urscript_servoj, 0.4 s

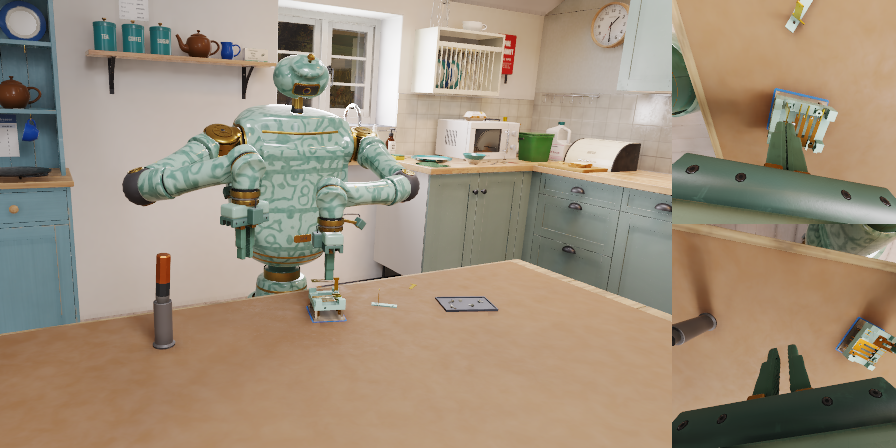R joints 69 57 -52 113 129 -135 -102, 458 -301 181, 0 0 -100, -37 93 -1, 12. L joints 83 -1 -86 80 109 -112 9, 457 -71 97, 1 0 -100, 95 -30 0, 0. Torso joints 278. Base. Camera 1618 -724 549, -84 49 -23, 49 87 4
servoj([1.2004, 0.9966, -0.9070, 1.9753, 2.2501, -2.3550, -1.7852]) # right
rq_move(227) # right
servoj([1.4463, -0.0155, -1.4972, 1.4022, 1.8939, -1.9521, 0.1646]) # left
rq_move(255) # left
set_torso([0.278])
set_base([0.000, 0.000, 0.0000])

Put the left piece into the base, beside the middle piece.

servoj([1.4404, -0.0137, -1.4996, 1.4057, 1.8853, -1.9472, 0.1639]) # left
rq_move(254) # left
